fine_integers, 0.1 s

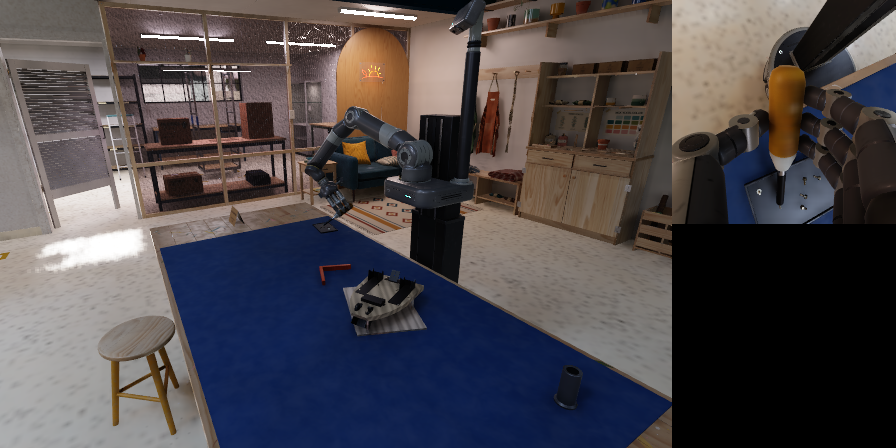R 120 -494 90, -39 46 -79, 47 84 26, 28, tips 0 -26 174, 30 26 178, 0 26 178, -30 26 178. Base. Camera 1134 1188 690, -47 -82 -33, -86 50 -2
12024,-49356,8954,-5487,-25130,-5254,2812,0,-2570,17448,3034,2580,17770,0,2572,17750,-3035,2565,17759,0,0,0

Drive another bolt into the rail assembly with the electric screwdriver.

13142,-49646,9027,-5480,-25145,-5253,1303,0,-405,16557,3034,1363,17391,0,1569,17451,-3034,1074,17260,0,-1,-1
